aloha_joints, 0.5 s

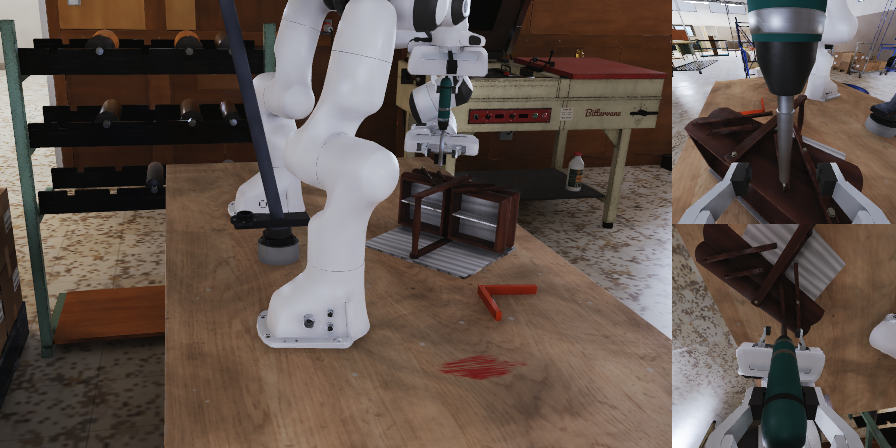R joints 30 14 25 93 -6 74 -19, 453 133 388, 1 0 -100, -96 26 -1, 30. L joints -18 18 20 134 67 87 29, 461 148 212, -34 -93 -14, -94 34 0, 56. Camera -231 -1581 674, 22 91 -34, 98 -22 3
[-0.312, 0.308, 0.357, 2.347, 1.172, 1.511, 0.507, 0.70, 0.520, 0.246, 0.430, 1.627, -0.111, 1.295, -0.336, 0.38]

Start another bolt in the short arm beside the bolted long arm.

[-0.312, 0.308, 0.357, 2.347, 1.172, 1.511, 0.507, 0.70, 0.519, 0.246, 0.429, 1.634, -0.111, 1.287, -0.336, 0.00]
